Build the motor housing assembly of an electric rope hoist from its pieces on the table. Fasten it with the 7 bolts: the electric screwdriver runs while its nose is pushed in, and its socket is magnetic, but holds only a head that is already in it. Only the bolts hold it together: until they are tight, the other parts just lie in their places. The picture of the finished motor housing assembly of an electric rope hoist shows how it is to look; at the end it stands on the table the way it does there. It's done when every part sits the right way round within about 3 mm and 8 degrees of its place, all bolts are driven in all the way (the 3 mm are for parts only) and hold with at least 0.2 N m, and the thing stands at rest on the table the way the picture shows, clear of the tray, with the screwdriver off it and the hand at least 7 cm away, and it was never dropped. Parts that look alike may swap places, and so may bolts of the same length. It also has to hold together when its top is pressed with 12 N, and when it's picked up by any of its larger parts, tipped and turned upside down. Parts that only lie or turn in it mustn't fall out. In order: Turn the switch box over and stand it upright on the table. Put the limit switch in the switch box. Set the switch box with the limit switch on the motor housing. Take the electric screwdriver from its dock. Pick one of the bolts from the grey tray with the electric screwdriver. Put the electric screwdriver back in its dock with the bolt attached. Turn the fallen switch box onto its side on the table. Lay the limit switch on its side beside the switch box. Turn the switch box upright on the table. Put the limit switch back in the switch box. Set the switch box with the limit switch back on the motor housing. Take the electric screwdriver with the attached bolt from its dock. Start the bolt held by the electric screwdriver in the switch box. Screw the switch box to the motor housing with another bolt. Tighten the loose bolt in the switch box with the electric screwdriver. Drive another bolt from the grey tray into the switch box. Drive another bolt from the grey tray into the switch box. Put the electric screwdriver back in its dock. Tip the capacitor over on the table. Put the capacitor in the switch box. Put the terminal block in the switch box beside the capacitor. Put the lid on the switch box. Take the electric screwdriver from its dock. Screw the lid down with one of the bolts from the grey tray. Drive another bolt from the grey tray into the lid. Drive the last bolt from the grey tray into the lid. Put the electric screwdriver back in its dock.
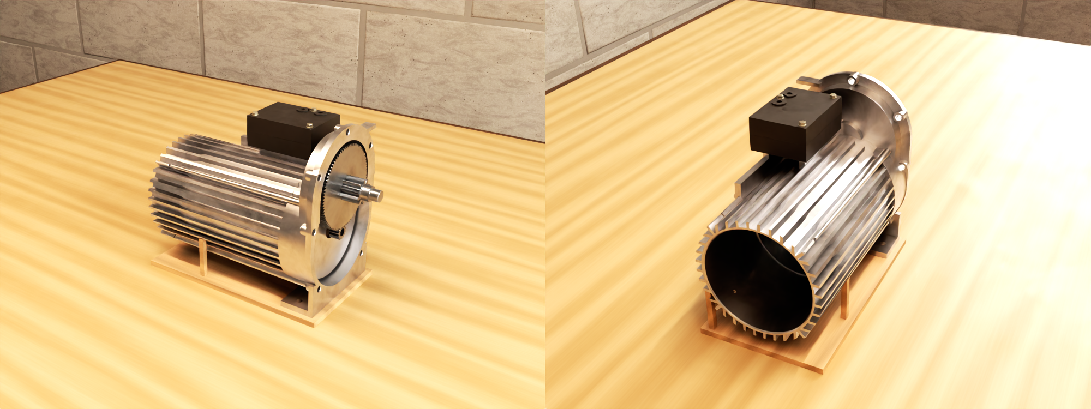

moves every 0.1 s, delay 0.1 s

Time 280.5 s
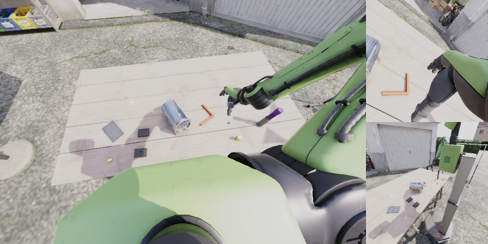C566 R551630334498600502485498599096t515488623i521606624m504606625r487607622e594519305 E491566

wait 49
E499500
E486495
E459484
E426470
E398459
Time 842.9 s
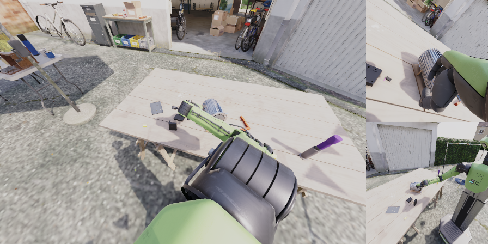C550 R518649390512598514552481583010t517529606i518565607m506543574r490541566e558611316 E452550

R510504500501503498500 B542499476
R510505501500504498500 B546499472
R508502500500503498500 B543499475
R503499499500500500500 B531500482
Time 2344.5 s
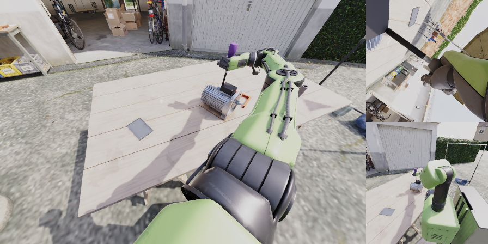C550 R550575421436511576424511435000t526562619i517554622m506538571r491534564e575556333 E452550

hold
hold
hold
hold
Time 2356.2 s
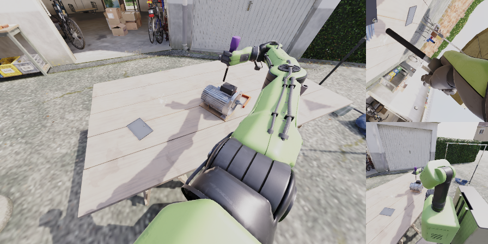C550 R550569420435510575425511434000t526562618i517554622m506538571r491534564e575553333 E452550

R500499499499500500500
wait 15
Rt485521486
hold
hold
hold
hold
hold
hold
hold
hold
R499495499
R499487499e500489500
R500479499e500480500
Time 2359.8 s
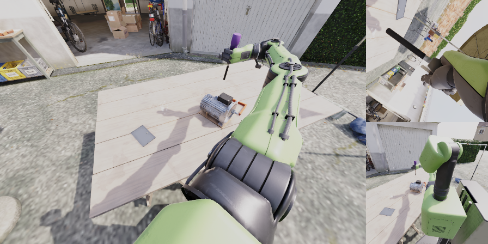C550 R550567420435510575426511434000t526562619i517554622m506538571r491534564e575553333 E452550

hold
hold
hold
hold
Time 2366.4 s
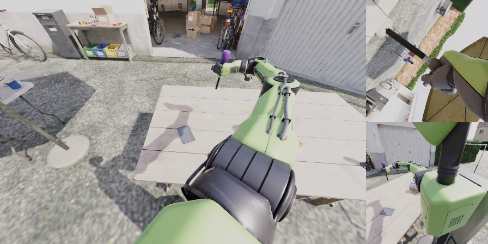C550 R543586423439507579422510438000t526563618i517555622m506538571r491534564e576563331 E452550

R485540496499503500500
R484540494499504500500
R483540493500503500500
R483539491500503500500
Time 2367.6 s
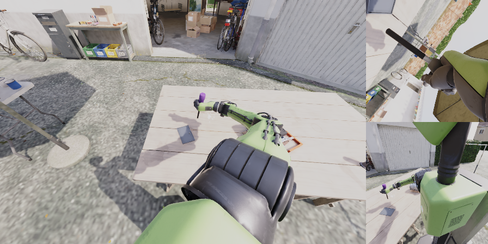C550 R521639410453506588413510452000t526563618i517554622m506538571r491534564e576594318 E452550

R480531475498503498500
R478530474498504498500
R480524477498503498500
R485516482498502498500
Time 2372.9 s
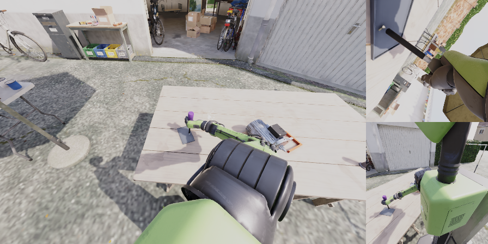C550 R508662396465510593408512464000t526563618i517554622m506538571r491534564e572610305 E452550

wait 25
R500499498500500500500
R501499496500499500500
R502500496
R501500498
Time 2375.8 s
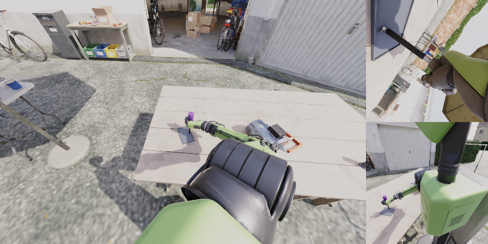C550 R508662395464510593408512463000t526563618i517554622m506538571r491534564e572610305 E452550

R501500499
Ri504477487
hold
hold
Ri504479489
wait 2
R500500499
R500501499499501500500
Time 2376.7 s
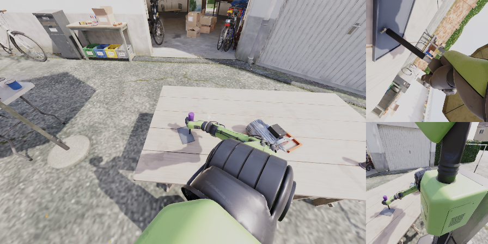C550 R509662395464510593408512463000t526563618i517553621m506538571r491534564e572610305 E452550

R500502500
R500501500500501500500
hold
R500500499
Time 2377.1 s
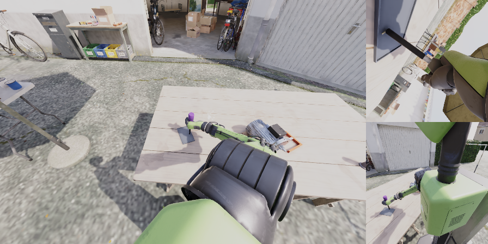C550 R509663395465510593408512464000t526563618i517553621m506538571r491534564e572611305 E452550

hold
hold
hold
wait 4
R499499500499501500500
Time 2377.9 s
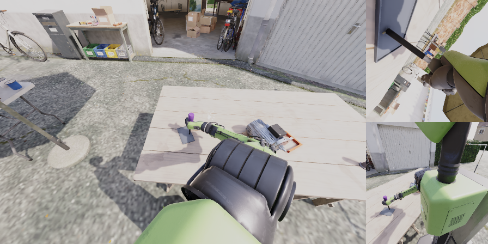C550 R509663395465510593408512464000t526563618i517553621m506538571r491534564e571611304 E452550

R493499501499502500500
R488499502500503500500
R487499502500504499500
R487499502499504500500
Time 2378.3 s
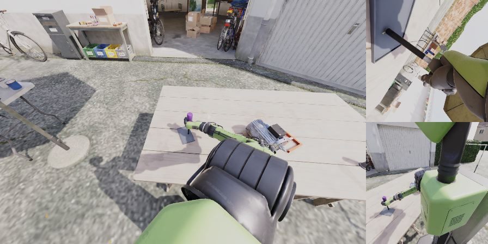C550 R506663396467510594407512466000t526563618i517553621m506538571r491534564e570612304 E452550

R488499502499504500500
R488499503500503500500
R488498503500503500500
R488498502499503500500
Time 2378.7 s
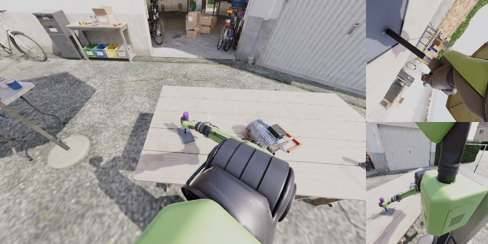C550 R501663398472510596405512471000t526563618i517553621m506538571r491534564e566615304 E452550

R487498502499503500500
R489499502500503500500
R494499500t485520486
R499498499
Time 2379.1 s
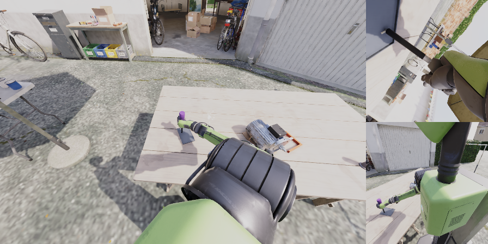C550 R496663399477510597404512476000t526563618i517553621m506538571r491534564e562618303 E452550

R501497498
R501496498499499500500
R500495499
R500495500
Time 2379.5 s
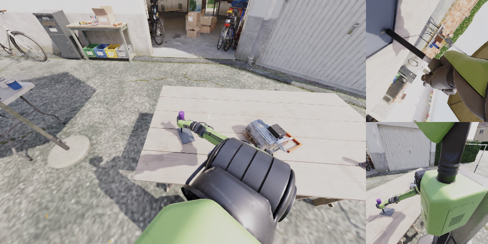C550 R495662399477510597404512476000t526563618i517553621m506538571r491534564e563618303 E452550

R499497501
R499498502499501500500
hold
hold
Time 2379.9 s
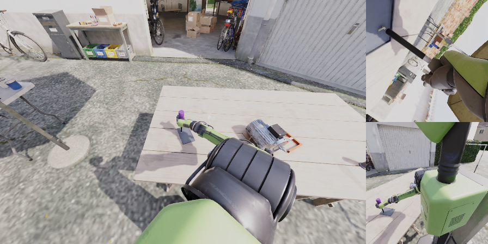C550 R495661400477510597404512476000t526563618i517553621m506538571r491534564e563618304 E452550

R500499499500500500500
hold
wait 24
R500499500
R498499502499502500500
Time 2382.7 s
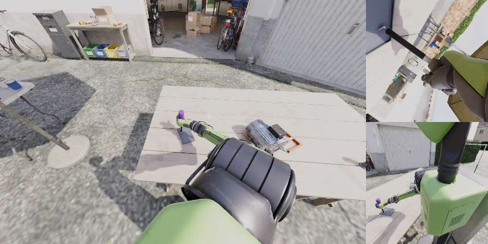C550 R495661400477510597404512476000t526563618i517553621m506538571r491534564e563618304 E452550

R495499505499503500500
R496499504
hold
hold
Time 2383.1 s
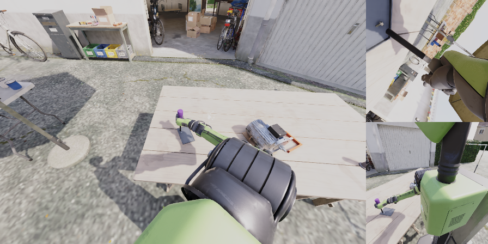C550 R494661402480510597403512479000t526563618i517553621m506538571r491534564e560619304 E452550

hold
R500499499
hold
hold
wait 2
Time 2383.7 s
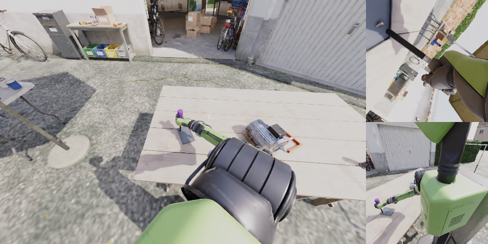C550 R493662402480510597403512479000t526563618i517553621m506538571r491534564e560619304 E452550

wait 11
Ri504480490
hold
hold
hold
hold
hold
hold
hold
hold
R499500497
R499502496499500499500
R500504497499501499500
R500504499
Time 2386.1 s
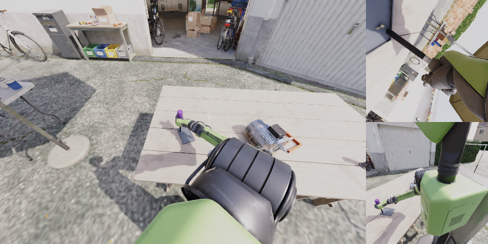C550 R493663401480510598403513479000t526563618i517553622m506538571r491534564e560619304 E452550

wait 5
Rt485520486
hold
R501499499
hold
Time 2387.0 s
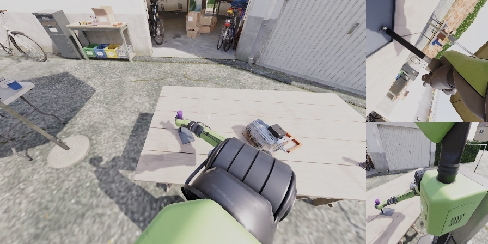C550 R493664401481510598403513480000t526563618i517553622m506538571r491534564e559620303 E452550

R501498498
hold
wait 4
R500499500
hold
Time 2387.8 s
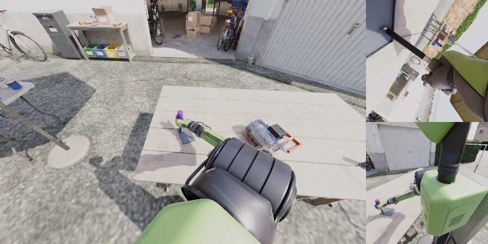C550 R494663401481511598403513479000t526563618i517553622m506538571r491534564e560619303 E452550

R500499500500500500500
hold
hold
hold
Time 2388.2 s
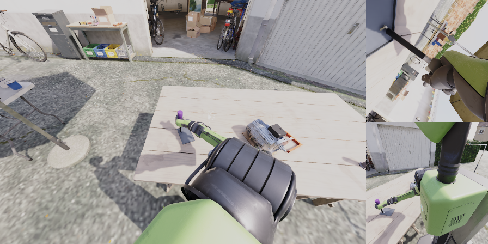C550 R493663401481510598403513480000t526563618i517553622m506538571r491534564e559620304 E452550

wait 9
R500500498
R501500497
R502500497499499500500
R502498496
R502498496
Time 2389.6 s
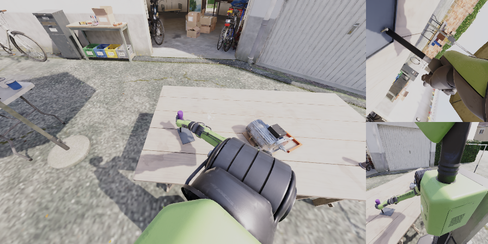C550 R494664401480510597403513479000t526563618i517553622m506538571r491534564e560620303 E452550

R501498496500499500500
R501499496500499500500
R502499496499499500500
R502498496499499500500
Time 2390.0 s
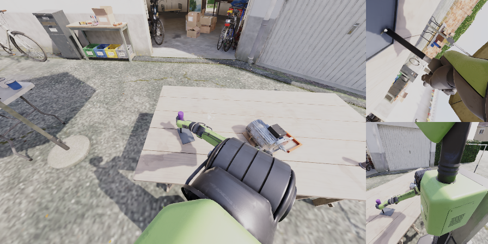C550 R494664399479510597403513477000t526563618i517553622m506538571r491534564e561619303 E452550

R502498496500499500500
R503499497500499500500
R503499497
R503499497499499500500
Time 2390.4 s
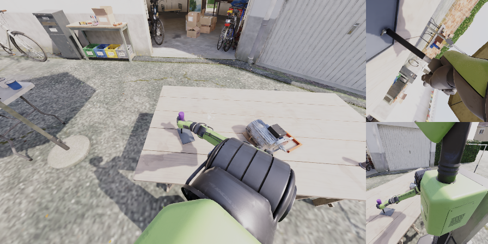C550 R495664398477510597404513476000t526563618i517553622m506538571r491534564e562618303 E452550

R503499497
R503499497500499500500
R504499498
R504499499499499500500
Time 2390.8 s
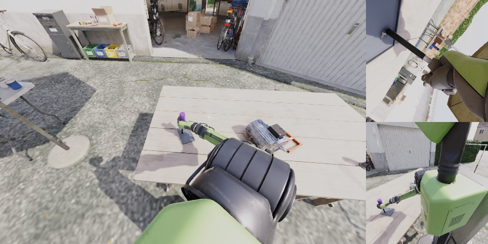C550 R496664397475510596404513474000t526563618i517553622m506538571r491534564e564618302 E452550

R504499499
R503499499
R503499499
R503499499500499500500
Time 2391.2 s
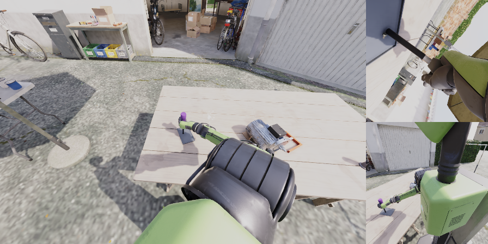C550 R498664397475511596404512473000t526563618i517553622m506538571r491534564e565617303 E452550

R503499499
R503499500
R503499501
R503499501
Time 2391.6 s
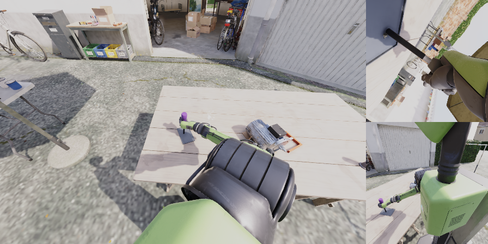C550 R499664397474510596405512473000t526563618i517553622m506538571r491534564e566616303 E452550

R503499501
R503499501
R502498501
R501498500
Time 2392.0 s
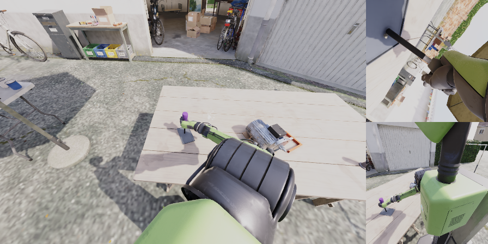C550 R501664398474510596405512473000t526563618i517553622m506538571r491534564e566616303 E452550

R500499499
R500499497
R499497497499499500500
R499493499
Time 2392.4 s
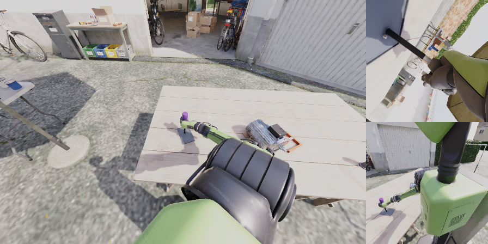C550 R501664398473510596405512472000t526563618i517553622m506538571r491534564e566616303 E452550

R500493505500501500500
R500496513500503500500
R500497512500504500500
hold
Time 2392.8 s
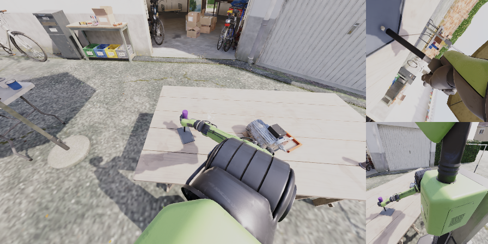C550 R500662401476510596404512474000t526563618i517553622m506538571r491534564e565615305 E452550

hold
hold
hold
hold
hold
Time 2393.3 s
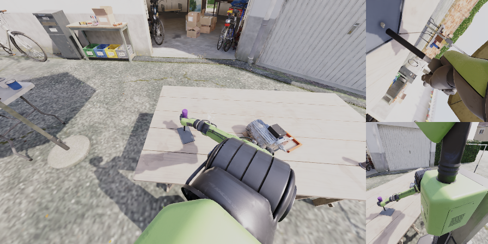C550 R500661402476510597404513475000t526563618i517553622m506538571r491534564e565615306 E452550

R500499499
hold
hold
hold
hold
hold
hold
hold
R500499499499500500500
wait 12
R500499497
R499498490499498500500
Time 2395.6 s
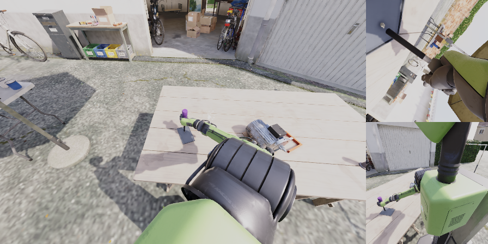C550 R500662402476510597404512475000t526563618i517553622m506538571r491534564e565615305 E452550

R498498486500496500500
R499498490
hold
R500499499499500500500
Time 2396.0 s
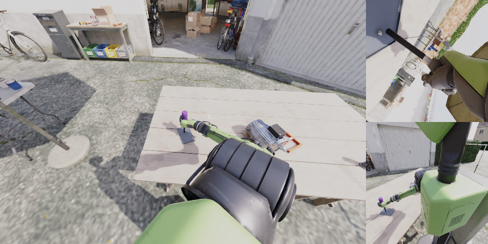C550 R500661398473510596405513471000t526563618i517553622m506538571r491534564e567615304 E452550

hold
R500499499
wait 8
Rt486521486
hold
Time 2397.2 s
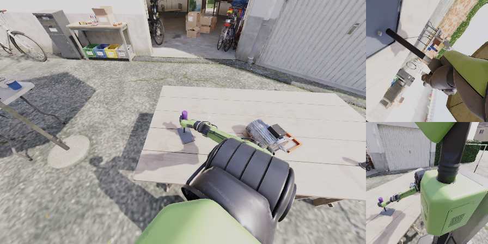C550 R500662398473510596405512471000t526563618i517553622m506538571r491534564e567615304 E452550

hold
hold
Rt486521485
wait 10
R501499498
R502500497
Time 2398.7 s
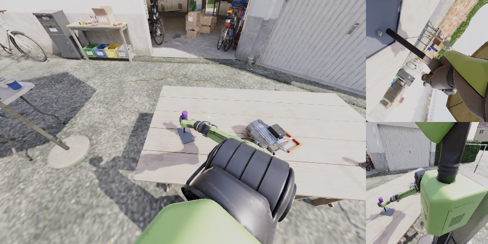C550 R500662398473510596405512471000t526563618i517554622m506538571r491534564e567615304 E452550

R502503497
R501505498
R500503499499501500500
hold
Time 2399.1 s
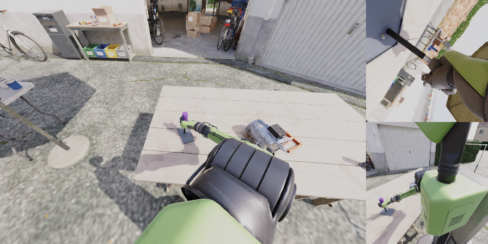C550 R500663397473510596405512472000t526563618i517554622m506538571r491534564e566615303 E452550

hold
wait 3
R501498499
hold
R501498500500500500500
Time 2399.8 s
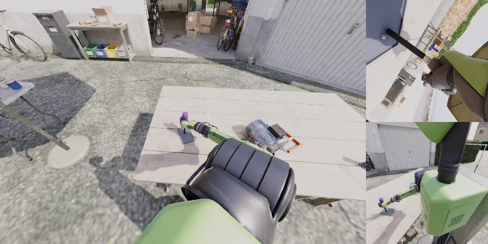C550 R500663397473511596405512472000t526563618i517554622m506538571r491534564e567615303 E452550

hold
R500499499
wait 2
R500499499
hold
R500500499
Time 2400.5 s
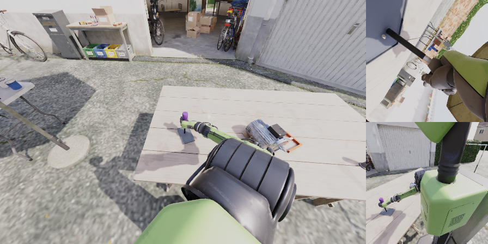C550 R500663397473510596405512472000t526564618i517553622m506538571r491534564e567615304 E452550

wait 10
R500499499
hold
R500500500
R501500501500501500500
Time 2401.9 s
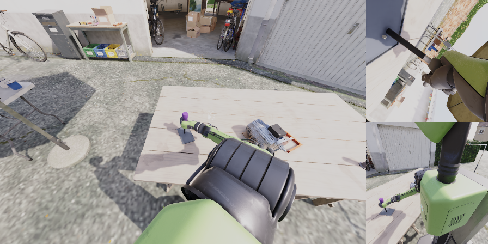C550 R500664397473510596405512472000t526564618i517553622m506538571r491534564e566615303 E452550

R502499502
R503498502
hold
R501499500
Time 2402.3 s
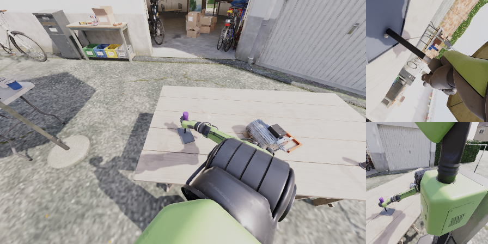C550 R501664399474510596405513473000t526564618i517553622m506538571r491534564e566616304 E452550

R500499499
R499499497
R499496497499499500500
R500493499
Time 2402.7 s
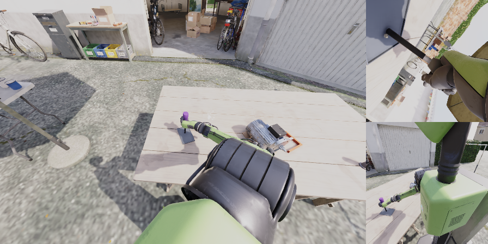C550 R501664398473510596405513472000t526564618i517553622m506538571r491534564e566615304 E452550

R500493506499501499500
R499495513499504499500
R498497511500504500500
R499499504
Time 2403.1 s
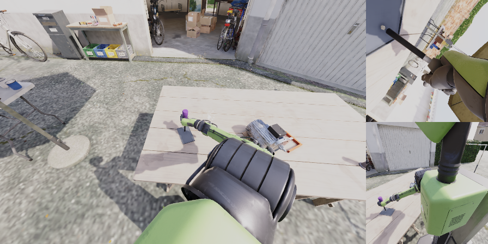C550 R501661402476511597404513475000t526564618i517553622m506538571r491534564e566615305 E452550

hold
hold
hold
hold
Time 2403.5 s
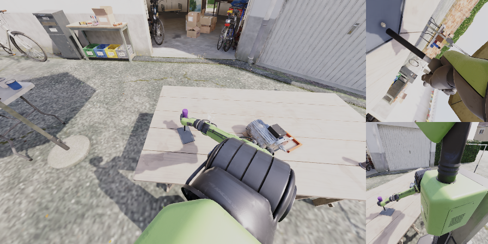C550 R501662402477510597404513476000t526564618i517553622m506538571r491534564e565615306 E452550

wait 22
R500499498
R499499494499499500500
R498499490500498500500
R499499489500497500500
R499500490
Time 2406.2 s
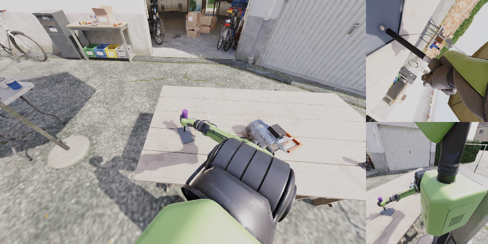C550 R500662400475510596404513474000t526564618i517553622m506538571r491534564e566615305 E452550

R499502494
R500503497
hold
R500500499
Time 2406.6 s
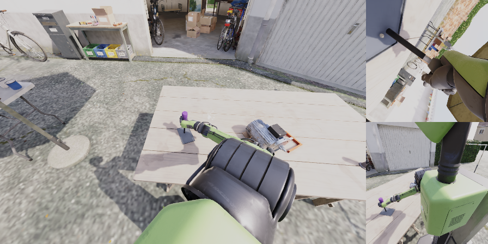C550 R500663398473510596405513472000t526564618i517553622m506538571r491534564e566615304 E452550

hold
hold
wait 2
R501498500
hold
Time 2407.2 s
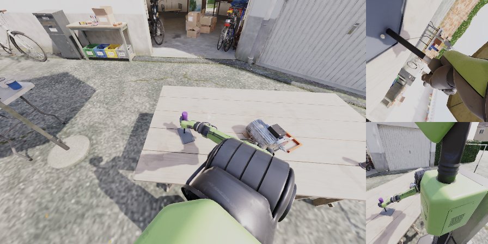C550 R500663398474510596405513472000t526564618i517553622m506538571r491534564e566616303 E452550

hold
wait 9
R500500500
R501501500499501500500
R502501501
